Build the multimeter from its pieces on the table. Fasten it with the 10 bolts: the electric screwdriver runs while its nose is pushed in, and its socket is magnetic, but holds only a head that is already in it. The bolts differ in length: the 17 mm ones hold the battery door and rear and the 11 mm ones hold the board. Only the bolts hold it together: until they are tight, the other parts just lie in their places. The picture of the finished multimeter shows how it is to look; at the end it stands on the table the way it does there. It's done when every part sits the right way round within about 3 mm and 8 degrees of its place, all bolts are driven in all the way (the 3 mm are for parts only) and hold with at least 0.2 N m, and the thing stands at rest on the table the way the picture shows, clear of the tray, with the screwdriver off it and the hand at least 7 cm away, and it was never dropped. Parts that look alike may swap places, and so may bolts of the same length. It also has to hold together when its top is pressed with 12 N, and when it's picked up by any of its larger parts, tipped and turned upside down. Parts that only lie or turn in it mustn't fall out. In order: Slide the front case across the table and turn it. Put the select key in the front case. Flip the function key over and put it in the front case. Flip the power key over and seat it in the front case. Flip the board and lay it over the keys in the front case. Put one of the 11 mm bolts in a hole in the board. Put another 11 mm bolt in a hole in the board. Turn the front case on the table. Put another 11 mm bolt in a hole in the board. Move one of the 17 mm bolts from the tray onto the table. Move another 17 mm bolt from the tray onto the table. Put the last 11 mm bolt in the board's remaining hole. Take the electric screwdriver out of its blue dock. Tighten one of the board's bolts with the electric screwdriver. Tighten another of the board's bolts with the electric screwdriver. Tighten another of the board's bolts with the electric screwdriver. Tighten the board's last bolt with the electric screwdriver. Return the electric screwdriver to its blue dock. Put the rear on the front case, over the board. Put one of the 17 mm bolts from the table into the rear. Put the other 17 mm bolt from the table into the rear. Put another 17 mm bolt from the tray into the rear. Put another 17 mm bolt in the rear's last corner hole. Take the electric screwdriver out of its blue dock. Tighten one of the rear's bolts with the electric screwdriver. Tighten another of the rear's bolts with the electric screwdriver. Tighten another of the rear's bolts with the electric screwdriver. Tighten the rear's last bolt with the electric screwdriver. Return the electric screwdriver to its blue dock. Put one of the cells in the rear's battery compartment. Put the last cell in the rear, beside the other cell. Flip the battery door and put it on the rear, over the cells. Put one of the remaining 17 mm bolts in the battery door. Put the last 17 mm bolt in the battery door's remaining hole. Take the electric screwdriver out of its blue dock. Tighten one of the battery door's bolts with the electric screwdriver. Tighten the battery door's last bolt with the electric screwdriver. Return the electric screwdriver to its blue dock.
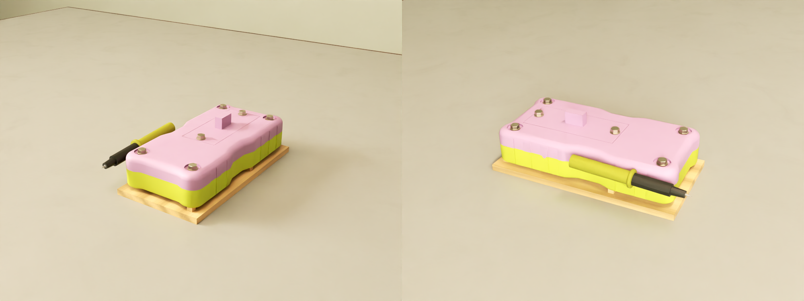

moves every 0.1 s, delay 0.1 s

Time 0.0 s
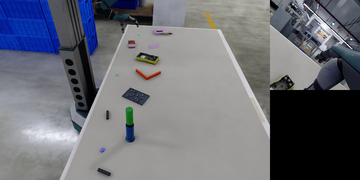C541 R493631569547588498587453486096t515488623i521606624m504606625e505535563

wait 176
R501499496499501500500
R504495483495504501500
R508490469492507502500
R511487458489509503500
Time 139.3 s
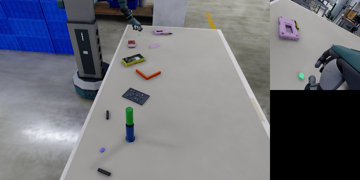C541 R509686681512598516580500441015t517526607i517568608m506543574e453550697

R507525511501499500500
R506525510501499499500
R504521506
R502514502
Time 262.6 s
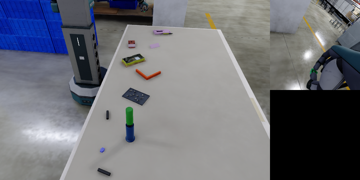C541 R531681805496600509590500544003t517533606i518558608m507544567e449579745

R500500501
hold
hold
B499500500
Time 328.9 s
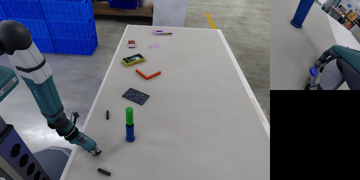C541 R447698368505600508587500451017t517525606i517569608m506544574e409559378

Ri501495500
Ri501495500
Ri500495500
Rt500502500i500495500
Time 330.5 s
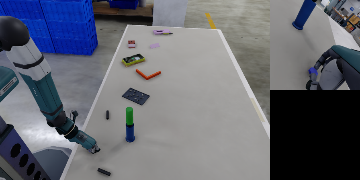C541 R447696368503600505589500455005t518532606i518560608m506544566e408556379

R500496501490485504500t500502499m500501498
R499497501490485503500i500496498m500501499
R499498502489485501500m500501500
R499498502489485500500m500500501
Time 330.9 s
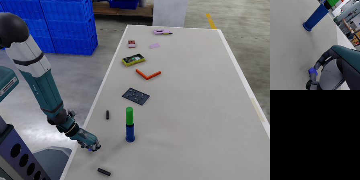C541 R446694368498600491597500475005t518532607i518560608m506544564e408554380

R500499502489485500500
R499499501488486500500m500500501
R498499501488486500500m500500501
R498499501488486500500
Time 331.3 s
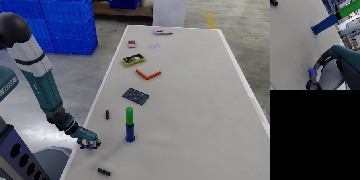C541 R446694368501597475600498496005t518532607i518560608m506545565e409554381

R499500502488486500500
R499500502487486500500i501497499m500500501
R498500501487487499500
R497500501487488497500
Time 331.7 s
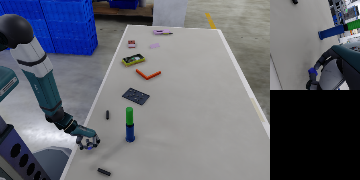C541 R446693368509590457598499519005t518532607i518560608m506545566e410556383

R497500502487489495500
R497500502486489495500
R496501501485489495500
R496501501485490494500
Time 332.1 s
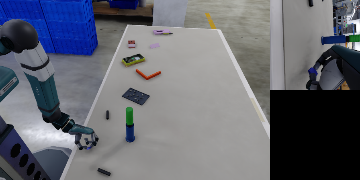C541 R445693368521580444594499533005t518532607i519560608m506545566e412560383

R496501501485491494500
R497502501485491493500
R498502501485492492500
R498501501485493491500
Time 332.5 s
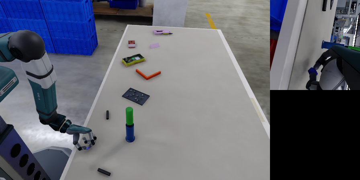C541 R444692368535565432589500546005t518532607i519560608m506545566e414568383

R498501501485494490500
R498501501485494490500
R498502501484495490500
R499503500484496490500
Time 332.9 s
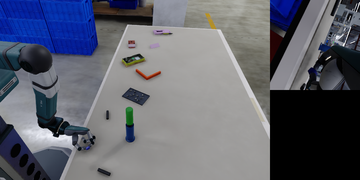C541 R444692368550541424584500555005t518532607i519559608m506545566e417580384

R499505500485497489500
R499504501487498490500
R499504501489498492500
hold
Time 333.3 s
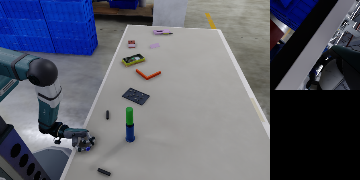C541 R444692368557519420581500558005t518532607i519559608m506545566e417594384

R500503500498500498500t501501499
R500502500
hold
R499500501
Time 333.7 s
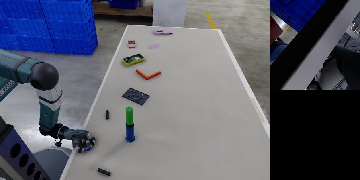C541 R444693368559512420581499559005t518532607i519559608m506545566e417598384

hold
R499500502t500503499i500496499
R498500502t500502499i500497499
R498500502499500500500t500501499i500499499
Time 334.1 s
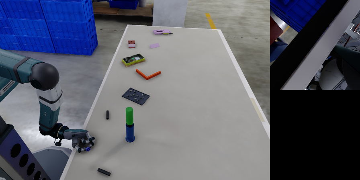C541 R444693368559512420581499559004t519532607i518559608m506545566e417599385

R498500502t500500499i500501500
R498499502500500500500t500497501i500503500
R498499502t500495501i500505500
R499499502t499489500i499513499m500499502
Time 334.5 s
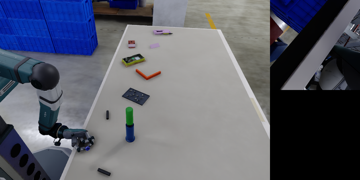C541 R443693369559512420580500560007t519531607i518561608m506545566e417599385

R499499501500500500500t498492499i498514499m500499505
Ri498512499m500500506
R500500500i498507499m500500505
Rm500500503
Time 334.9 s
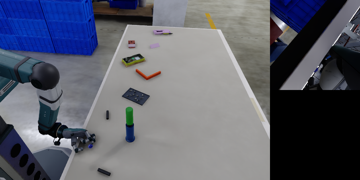C541 R442693370559512420580500560022t517522606i517575607m506544571e417599385

Ri500501500m500500502
Ri500499500
Ri500497501
Ri500497501
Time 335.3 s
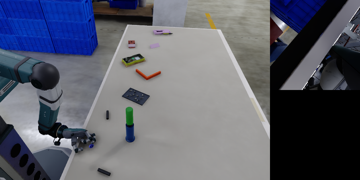C541 R442693370559512420580500560024t517521606i516577607m506544574e417599385

Ri500496501
hold
Ri500497500
hold
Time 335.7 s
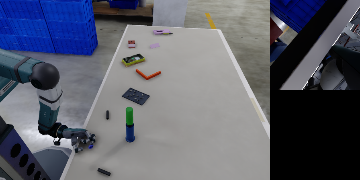C541 R442693370559512420580499560022t517522606i516573608m506544574e417599385

hold
hold
hold
hold
hold
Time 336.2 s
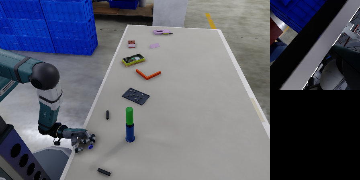C541 R442693370559512420580499560021t517522606i517572608m506544574e417599385

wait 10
Ri500500499
hold
hold
hold
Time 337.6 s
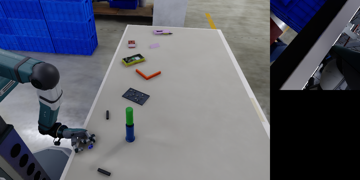C541 R442693370559512420580499560021t517522606i517572607m506544574e417599385

hold
hold
Ri500500501
hold
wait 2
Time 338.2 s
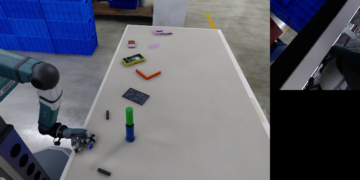C541 R442693370559512420580499560021t517522606i517572608m506544574e417599385

hold
Ri500501500
hold
hold
hold
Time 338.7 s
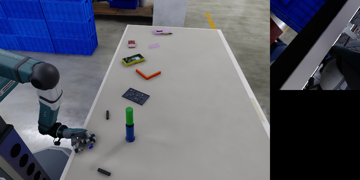C541 R442693370559512420580499560022t517522606i516573608m506544574e417599385

hold
hold
R500498500i500499500
R500491500503500501500
R500484501508501502500
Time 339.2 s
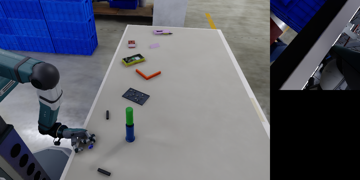C541 R442693370559512420580500560022t517522606i516573608m506544574e417599385

R501486500513502503500
R502492500517503504500
R502495500518504505500
R501495500518504505500
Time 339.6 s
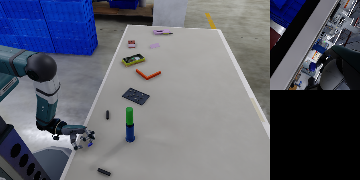C541 R443688370557528422582493557021t517522606i517572608m506544574e418588385

R501495500518505505500
R502496500519506505500i500499500
R502496500519507504500
R501496500518507504500
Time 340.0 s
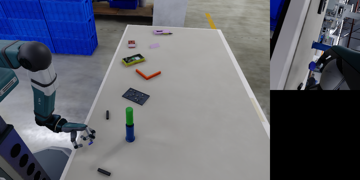C541 R443687370550548428586486550021t517522606i517572608m506544574e417576384

R502495500518507505500
R502496500518508505500t500501500
R502496499517509505500
R502496499517509505500
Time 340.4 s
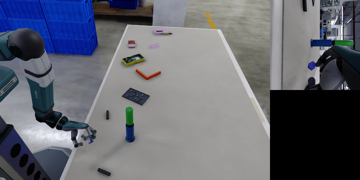C541 R443687371539569439591480536021t517522606i517571608m506544574e414566384

R503496499517509505500
R502496500516510505500
R502496499516511505500
R502497499516511505500
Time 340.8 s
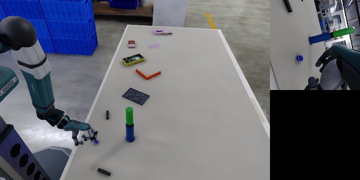C541 R444686371525586455597479516020t517523606i517571608m506544574e411557384

R502497499515511505500
R502497499515512504500i500499500
R503497499515512504500
R502497499514512505500
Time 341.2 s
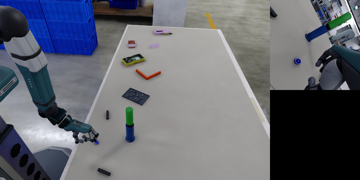C541 R444685371514595473599484495020t517523606i517571608m506544574e407550383

R502497499514513505500
R501498499513513505500
R502498498511512505500
R501498498509510504500
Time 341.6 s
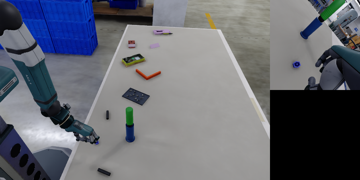C541 R444684371504599491597494475019t517523606i517570608m506544574e405546383

hold
R501499500502502501500
hold
R500500500
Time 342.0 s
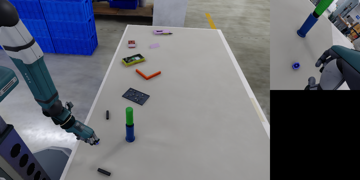C541 R444684371500600499594500466019t517523606i517570608m506544574e403544383

hold
hold
hold
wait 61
R501501501502503498500
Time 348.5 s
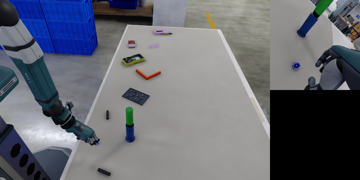C541 R444684371499600499594500466019t517523606i517570608m506544574e403544383

R501503502504507496500
R501505503507511495500
R501505503509513494500
R501506503510514493500
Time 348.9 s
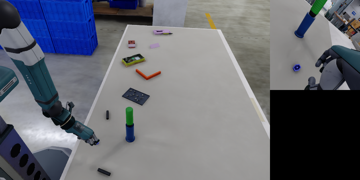C541 R445685372504600505591498458019t517523606i517570608m506544574e404546383

R501506503510514492500
R502506503510514492500
R502505504510513493500
R501505504510513493500
